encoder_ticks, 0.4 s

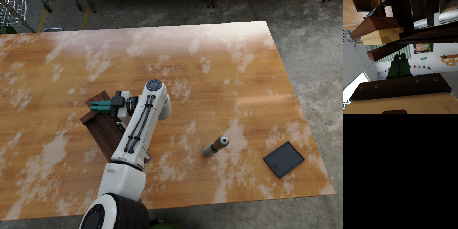R joints -86 50 92 76 31 -102 -101, 621 540 205, -31 95 -10, -95 -31 2, 6. Torso joints 571. Base. Head 20 68. Camera 496 215 707, 35 13 -93, 34 -94 0
1069,2618,3096,2917,2401,886,899,6,571,0,0,2048,2276,2823

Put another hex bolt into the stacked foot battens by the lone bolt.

1074,2613,3094,2907,2404,891,894,0,571,0,0,2048,2275,2823
